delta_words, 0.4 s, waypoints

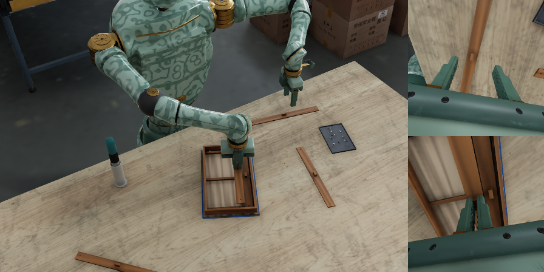R 48 1298 1192, 0 100 9, 100 0 2, 7. L 272 1277 1523, -1 100 0, 26 0 -97, 60. Base. Camera 1374, -4 69 72, 100 5 0

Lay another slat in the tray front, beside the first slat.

R left 1 down 4 tipaway 0 close 6 L right 0 cw 1 B500499500
